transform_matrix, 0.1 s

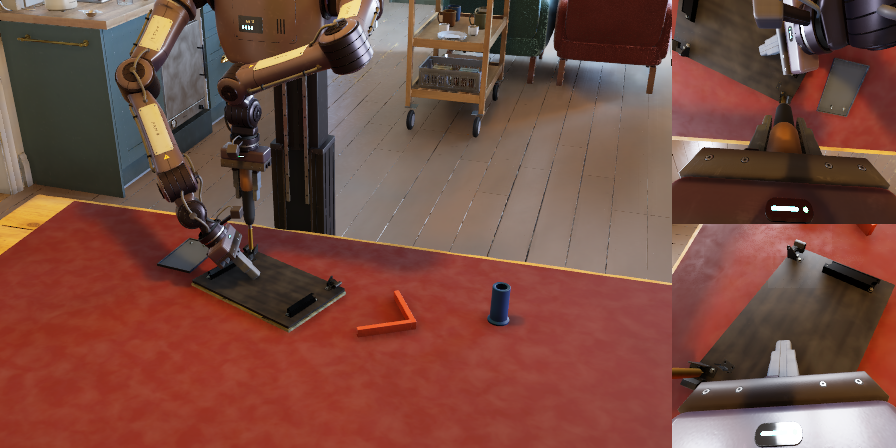R 428 64 31, -17 63 -76, 97 26 0, 0. L 322 13 184, 1 0 -100, 1 -100 0, 34. Base. Camera 1922 746 1007, -85 -27 -46, -30 95 -1
right matrix: -0.201 0.965 -0.167 0.428 0.732 0.262 0.629 0.064 0.650 0.004 -0.760 0.031; gripper: 0.000
left matrix: 1.000 0.007 0.015 0.322 0.007 -1.000 -0.003 0.013 0.015 0.003 -1.000 0.184; gripper: 0.034
base: 0.000 0.000 0.000

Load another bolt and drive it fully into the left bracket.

right matrix: -0.202 0.965 -0.164 0.428 0.739 0.260 0.621 0.063 0.643 0.004 -0.766 0.026
left matrix: 1.000 0.007 0.014 0.322 0.007 -1.000 -0.003 0.015 0.014 0.003 -1.000 0.202; gripper: 0.000
